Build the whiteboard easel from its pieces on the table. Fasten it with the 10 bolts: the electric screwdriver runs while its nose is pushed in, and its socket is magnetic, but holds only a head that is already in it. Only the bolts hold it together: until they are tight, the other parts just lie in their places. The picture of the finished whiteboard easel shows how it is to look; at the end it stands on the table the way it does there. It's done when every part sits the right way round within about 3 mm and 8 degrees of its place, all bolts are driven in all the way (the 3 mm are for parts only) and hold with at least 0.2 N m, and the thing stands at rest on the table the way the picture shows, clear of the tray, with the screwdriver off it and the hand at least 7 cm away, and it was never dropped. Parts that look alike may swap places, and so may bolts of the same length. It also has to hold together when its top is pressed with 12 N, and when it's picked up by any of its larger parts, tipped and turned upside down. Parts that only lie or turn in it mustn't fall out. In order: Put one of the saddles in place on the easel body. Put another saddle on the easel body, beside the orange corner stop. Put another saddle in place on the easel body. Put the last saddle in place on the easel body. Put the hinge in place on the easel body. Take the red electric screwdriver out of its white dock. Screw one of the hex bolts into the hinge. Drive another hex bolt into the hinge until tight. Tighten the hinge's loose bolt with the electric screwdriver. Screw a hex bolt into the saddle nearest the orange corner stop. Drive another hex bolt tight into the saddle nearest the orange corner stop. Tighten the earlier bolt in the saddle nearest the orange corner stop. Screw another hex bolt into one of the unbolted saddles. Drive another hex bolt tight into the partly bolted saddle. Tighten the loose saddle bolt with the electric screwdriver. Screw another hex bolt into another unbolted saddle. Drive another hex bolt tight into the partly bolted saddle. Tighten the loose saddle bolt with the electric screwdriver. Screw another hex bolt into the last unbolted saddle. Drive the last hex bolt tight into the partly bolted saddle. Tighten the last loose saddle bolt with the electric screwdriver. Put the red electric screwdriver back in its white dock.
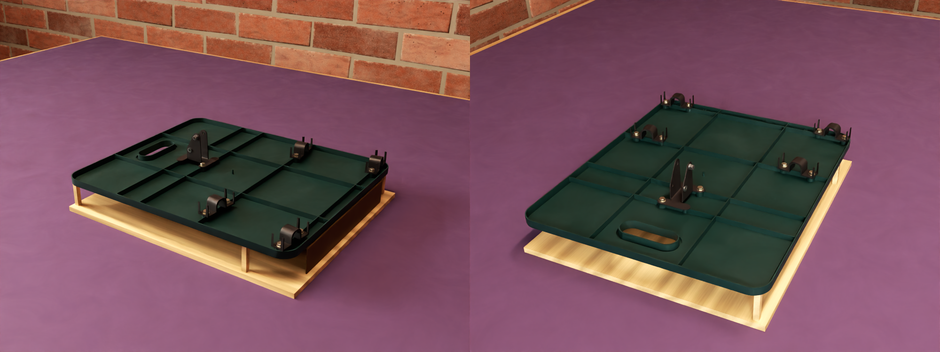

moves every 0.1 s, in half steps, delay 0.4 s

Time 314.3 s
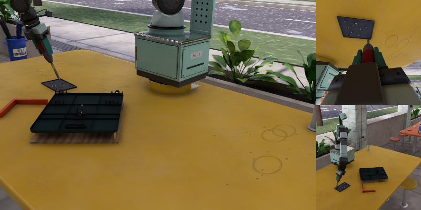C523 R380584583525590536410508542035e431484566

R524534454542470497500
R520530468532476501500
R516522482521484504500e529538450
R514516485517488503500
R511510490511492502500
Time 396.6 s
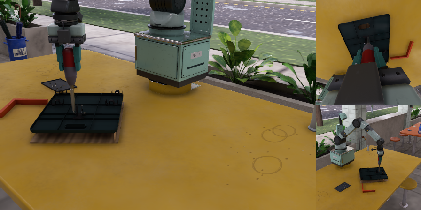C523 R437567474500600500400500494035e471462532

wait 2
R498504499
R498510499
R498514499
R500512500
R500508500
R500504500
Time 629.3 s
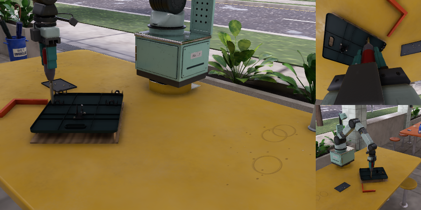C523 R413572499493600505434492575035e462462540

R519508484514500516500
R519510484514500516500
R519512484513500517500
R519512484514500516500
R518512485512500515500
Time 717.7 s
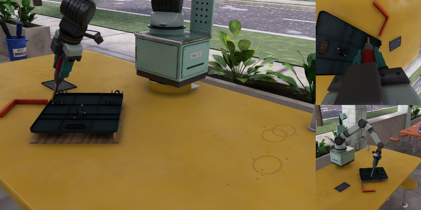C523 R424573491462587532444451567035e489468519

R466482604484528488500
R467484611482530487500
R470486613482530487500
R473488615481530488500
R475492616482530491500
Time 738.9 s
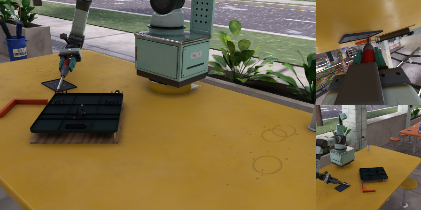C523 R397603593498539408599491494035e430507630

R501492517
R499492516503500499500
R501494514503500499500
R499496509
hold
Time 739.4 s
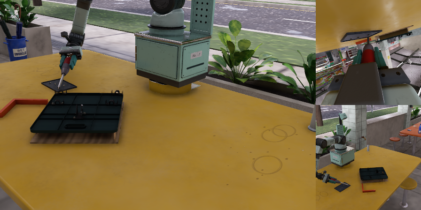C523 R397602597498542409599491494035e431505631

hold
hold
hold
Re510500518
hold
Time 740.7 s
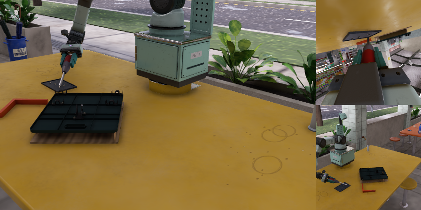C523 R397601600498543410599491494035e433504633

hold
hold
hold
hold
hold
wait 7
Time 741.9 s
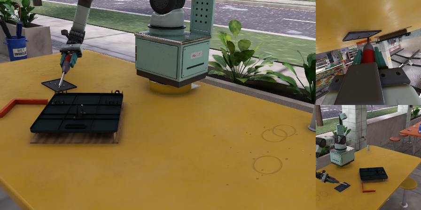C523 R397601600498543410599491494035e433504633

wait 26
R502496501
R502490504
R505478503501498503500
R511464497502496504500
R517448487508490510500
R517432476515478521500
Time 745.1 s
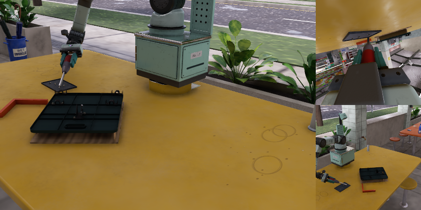C523 R397600600498543410599491494035e433503633

R517424468520468529500
R520426463522464533500
R524434458523460535500
R526442450523458535500
R527448444521456534500
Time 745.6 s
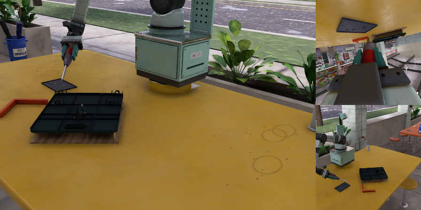C523 R401587597503551414600503505035e436484626

R533456443521454531500
R539462444521454531500
R542466444519454530500
R542468439519452530500
R545472438517450529500
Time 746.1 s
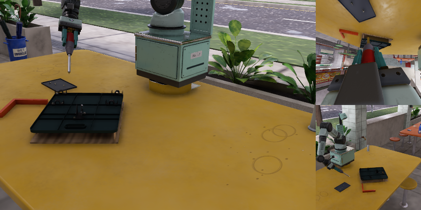C523 R408572584513571431585528545035e446461609

R547478440518450528500
R547482442518452525500
R548484441516450524500
R552486438516448524500
R556490436516448524500
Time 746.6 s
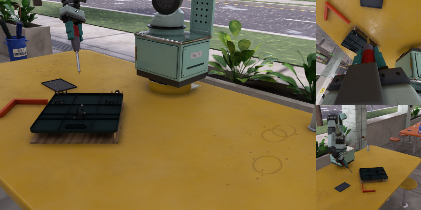C523 R420564568517586453546535581035e460447594

R559492435517448522500
R559492438518448520500
R558492440516448519500
R561496439517448518500
R565500441516452517500
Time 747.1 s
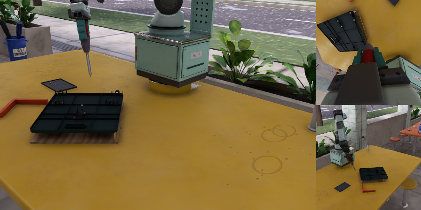C523 R434561551513596475495525597035e474439581

R559504450513460513500
R553510460509472508500
R542514470505482503500
R530512478502492501500
R520510487
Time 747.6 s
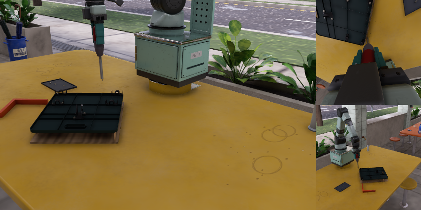C523 R450561535502600495449506586035e485437571

R511512493500500500500
R504512498
R500508500
R500504500
R500502500
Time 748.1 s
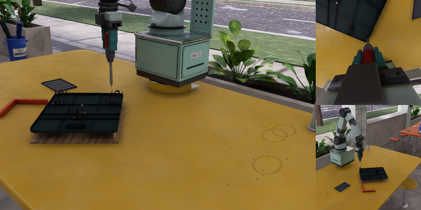C523 R459564529500600499439501579035e486438566

R499500502502500501500
hold
hold
hold
hold
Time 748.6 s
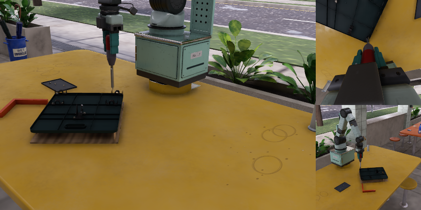C523 R459566529500600499439501579035e485438564

hold
hold
hold
hold
hold
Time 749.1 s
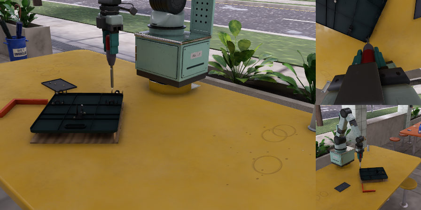C523 R459566529499600500439500579035e485438564

hold
hold
hold
hold
hold
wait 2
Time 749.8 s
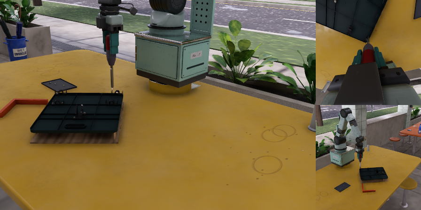C523 R459566529499600500439500579035e485438564

hold
hold
hold
hold
hold
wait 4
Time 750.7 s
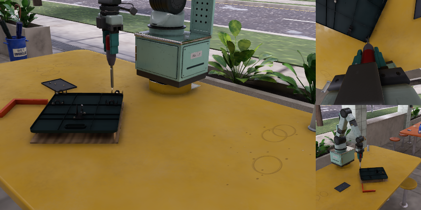C523 R459566529499600500439500579035e485438564

hold
hold
hold
hold
hold
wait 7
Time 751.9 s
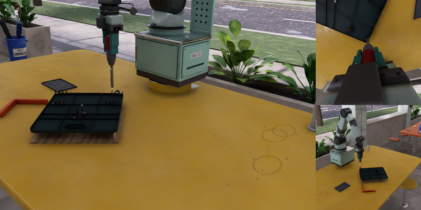C523 R459566529499600500439500579035e485438564

hold
hold
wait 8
R501500498
R501506498
R503510499
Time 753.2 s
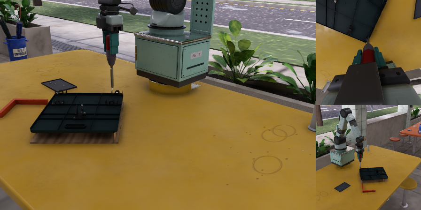C523 R459566529499600500439500579035e485438564

R502512501
R500512500
R500510500
R500506500
hold
hold
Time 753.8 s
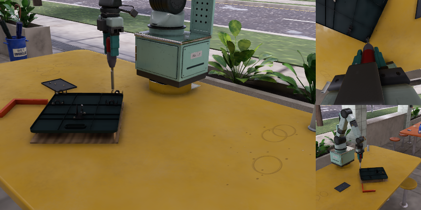C523 R460569529499600500439500579035e483440562

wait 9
R499498502
R499500502
hold
R500502500
hold
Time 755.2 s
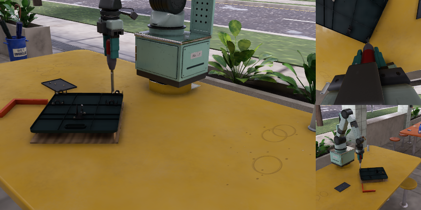C523 R459570529499600500439500579035e482440561

R500502500
R500502500
hold
hold
hold
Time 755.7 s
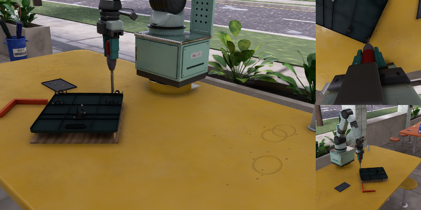C523 R459571529499600500439500579035e482440561

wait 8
R500500500
hold
R500502500
R500502500
R502500501
R503500502
R501500503
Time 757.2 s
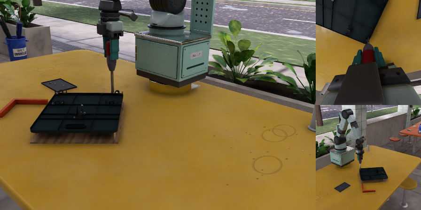C523 R459572529499600500439500579035e481441560

R498500503
R496500500
R497500498
R500502496
R502502497
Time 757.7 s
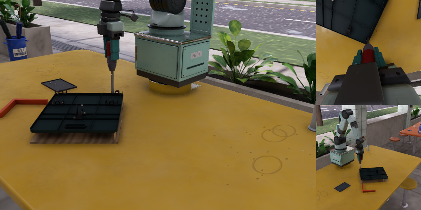C523 R460572529499600499439500579035e481441561

R503502499
hold
R499502502
hold
hold
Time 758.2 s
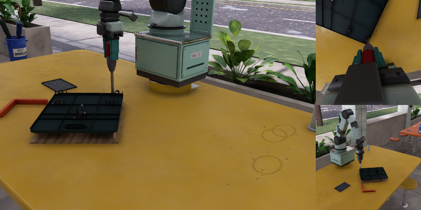C523 R459572529499600500439499579035e481441560

hold
Re510500487
hold
hold
hold
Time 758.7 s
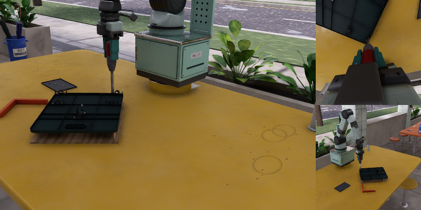C523 R459572529499600500439500579035e481441560

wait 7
R500504500
R500506500
R500508500
hold
R500506500
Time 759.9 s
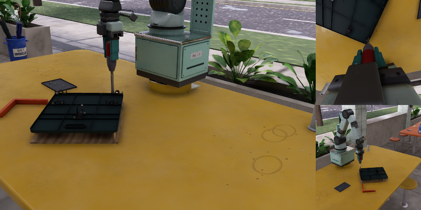C523 R459572529499600500439500580035e482441559

hold
R500506500
hold
hold
R502506501
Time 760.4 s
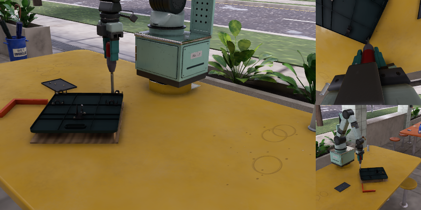C523 R459573529499600500439500579035e482441559

hold
hold
R500506500
hold
hold
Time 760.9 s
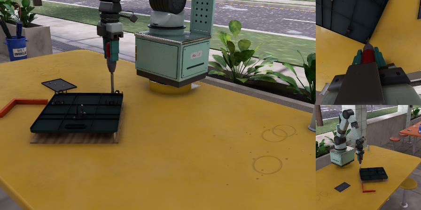C523 R459573529499600500439500579035e482441558

hold
R500502500
R500498500
R500498500
R500500500
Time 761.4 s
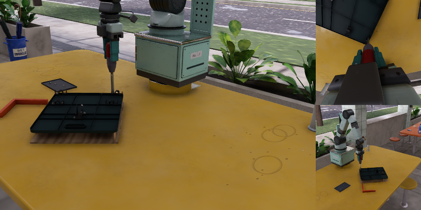C523 R459573529499600500439500579035e482441558

hold
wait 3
Re507500493
hold
hold
hold
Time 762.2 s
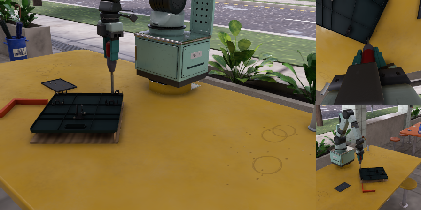C523 R459572529499600500439500579035e482441559

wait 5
R501500498
R502502497503500502500
R505504491507500504500
R510504487512500507500
R513504482514500511500
R515504479518500513500
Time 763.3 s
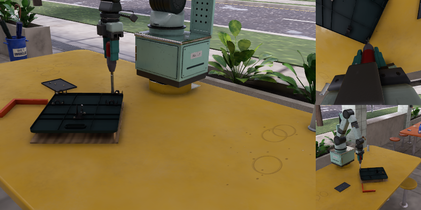C523 R460572528499600501439499579035e484441557

R516506477519500512500
R516508477519500512500
R515508479516500512500
R515508479516500512500
R515510479519500512500
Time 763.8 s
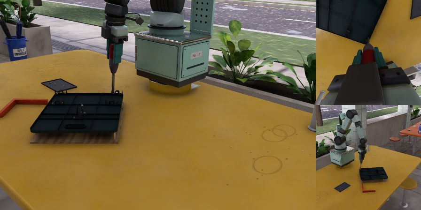C523 R463573523488598516440481578035e493444546

R515512479519500512500
R514512481517500511500
R513512482515500509500
R510510487512500507500
R504504493
